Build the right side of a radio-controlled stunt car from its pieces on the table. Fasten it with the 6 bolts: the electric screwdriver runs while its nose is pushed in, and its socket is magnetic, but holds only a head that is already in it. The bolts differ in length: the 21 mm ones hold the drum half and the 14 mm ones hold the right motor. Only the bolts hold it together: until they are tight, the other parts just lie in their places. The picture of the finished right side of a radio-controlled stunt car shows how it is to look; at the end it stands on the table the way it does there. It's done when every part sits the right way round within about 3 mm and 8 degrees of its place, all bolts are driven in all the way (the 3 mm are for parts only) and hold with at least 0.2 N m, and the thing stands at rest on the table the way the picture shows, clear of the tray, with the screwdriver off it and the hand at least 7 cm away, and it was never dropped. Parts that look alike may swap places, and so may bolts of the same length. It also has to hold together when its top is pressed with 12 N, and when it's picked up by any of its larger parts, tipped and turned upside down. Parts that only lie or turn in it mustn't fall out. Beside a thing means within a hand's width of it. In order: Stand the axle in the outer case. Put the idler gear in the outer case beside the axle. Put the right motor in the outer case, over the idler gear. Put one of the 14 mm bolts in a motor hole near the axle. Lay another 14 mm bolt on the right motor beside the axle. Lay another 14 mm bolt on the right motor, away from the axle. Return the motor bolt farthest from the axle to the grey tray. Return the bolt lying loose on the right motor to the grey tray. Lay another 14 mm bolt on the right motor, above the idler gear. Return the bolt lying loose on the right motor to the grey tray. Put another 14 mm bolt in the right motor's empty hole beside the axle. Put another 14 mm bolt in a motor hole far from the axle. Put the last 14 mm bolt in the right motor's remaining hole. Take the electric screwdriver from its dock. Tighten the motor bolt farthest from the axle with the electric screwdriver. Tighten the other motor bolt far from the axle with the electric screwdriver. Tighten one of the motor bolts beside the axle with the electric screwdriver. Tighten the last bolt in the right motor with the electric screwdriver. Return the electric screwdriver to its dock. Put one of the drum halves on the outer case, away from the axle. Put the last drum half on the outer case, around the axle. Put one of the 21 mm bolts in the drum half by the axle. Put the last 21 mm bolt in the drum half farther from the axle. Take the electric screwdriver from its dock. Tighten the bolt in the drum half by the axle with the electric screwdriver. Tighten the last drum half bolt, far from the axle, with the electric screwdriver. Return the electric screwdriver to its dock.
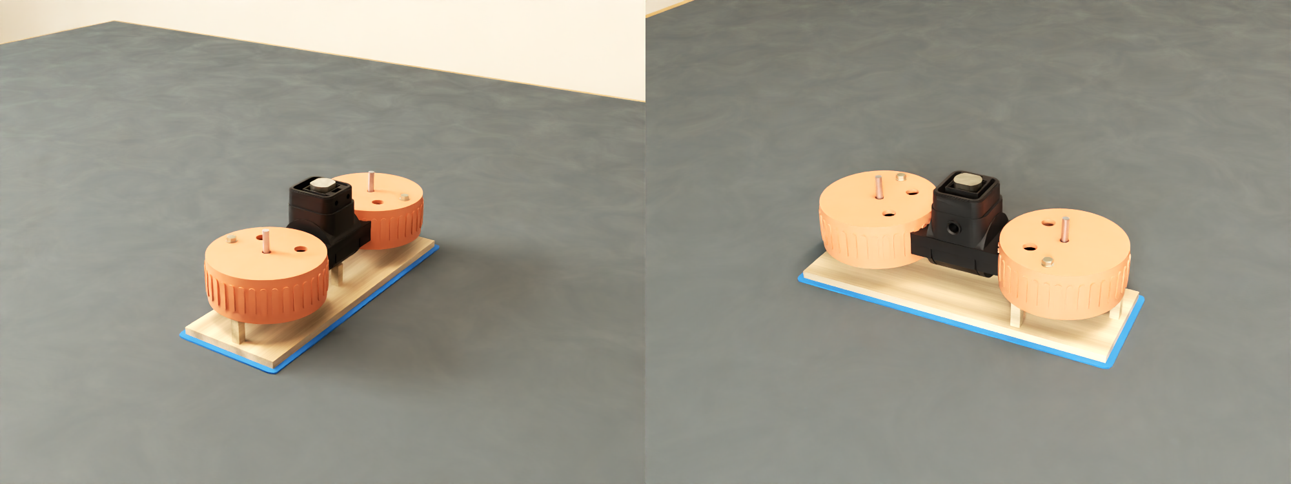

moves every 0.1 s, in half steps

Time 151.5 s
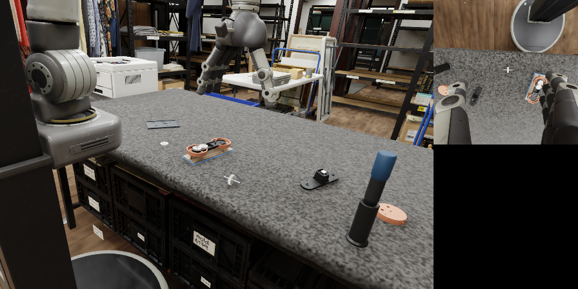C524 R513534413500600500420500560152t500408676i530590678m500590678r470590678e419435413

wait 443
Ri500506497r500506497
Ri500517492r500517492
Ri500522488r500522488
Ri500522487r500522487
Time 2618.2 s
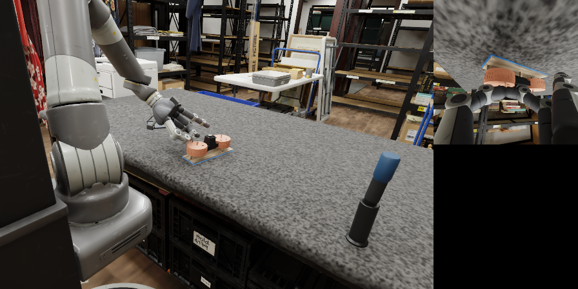C524 R482591471573565479528500596000t500489657i530605672m500508660r470608671e414482414

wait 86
R500502500
hold
hold
hold
hold
hold
hold
hold
hold
hold
hold
hold
hold
hold
R500502500
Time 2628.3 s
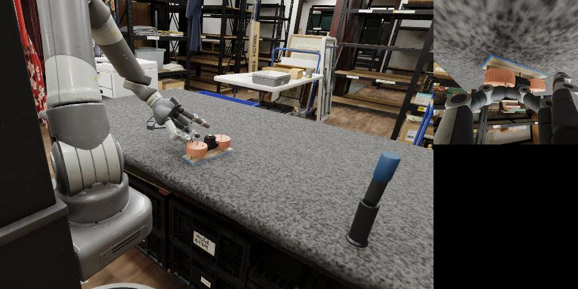C524 R482591471573565479528500596000t500489657i530605672m500508660r470608671e414482414

hold
hold
hold
hold
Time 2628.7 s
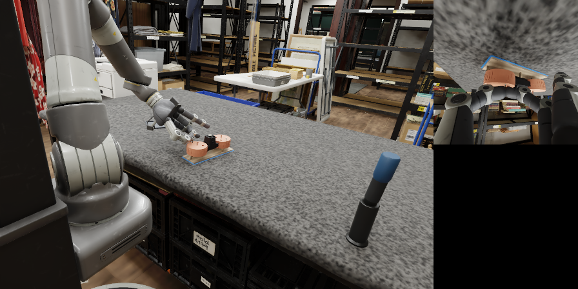C524 R482592471573565479528500596000t500489657i530605672m500508660r470608671e414482414

hold
hold
hold
hold
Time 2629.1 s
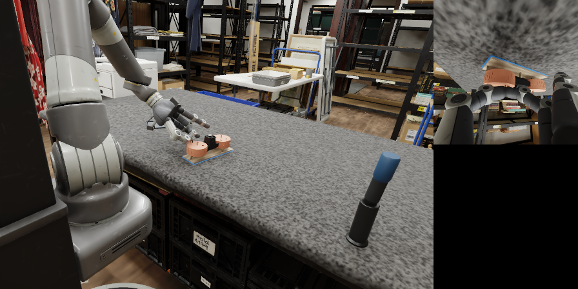C524 R482592471573565479528500596000t500489657i530605672m500508660r470608671e414482414

hold
hold
hold
hold
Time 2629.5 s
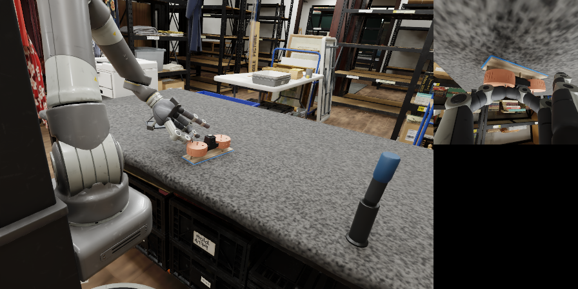C524 R482592471573565479528500596000t500489657i530605672m500508660r470608671e414482414

hold
hold
hold
hold
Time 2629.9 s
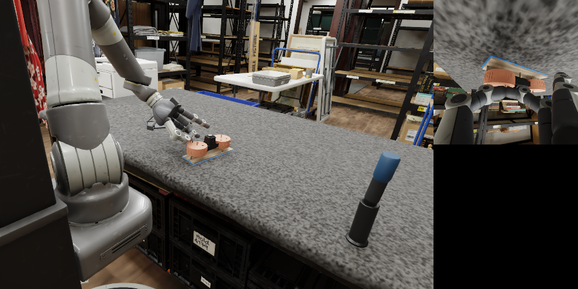C524 R482592471573565479528500596000t500489657i530605672m500508660r470608671e414482414

hold
hold
hold
hold
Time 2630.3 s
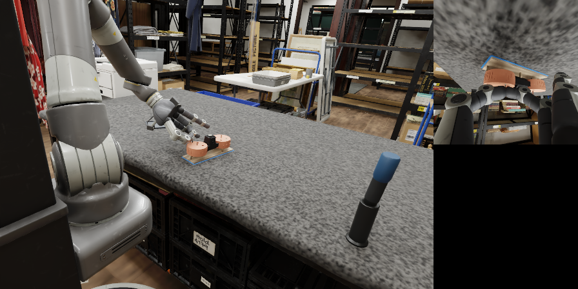C524 R482592471573565479528500596000t500489657i530605672m500508660r470608671e414482414

hold
hold
hold
hold
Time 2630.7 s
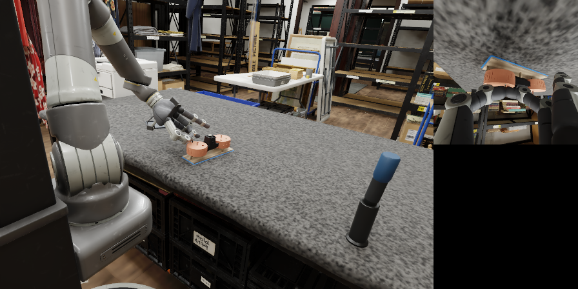C524 R482592471573565479528500596000t500489657i530605672m500508660r470608671e414482414

hold
hold
R500502500
hold
